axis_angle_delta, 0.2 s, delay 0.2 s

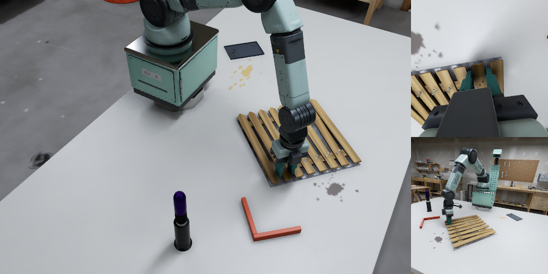R 493 -152 27, 1 -1 -100, -66 -75 0, 30. Camera 681 -920 958, -36 59 -72, 85 52 0

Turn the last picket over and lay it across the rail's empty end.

position: -0.1 0.2 1.5; rotation: -0.27 -0.27 0.92 0.2
